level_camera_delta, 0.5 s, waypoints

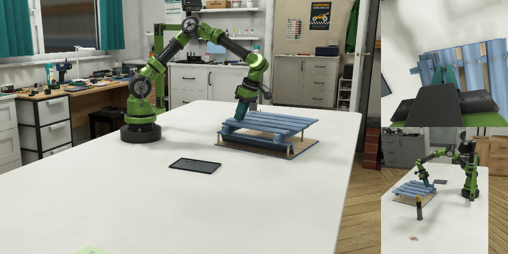R 190 321 1468, -27 94 19, 60 1 80, 12. Camera 430, 0 24 97, 100 0 0

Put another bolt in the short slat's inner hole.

R476460429504481471500
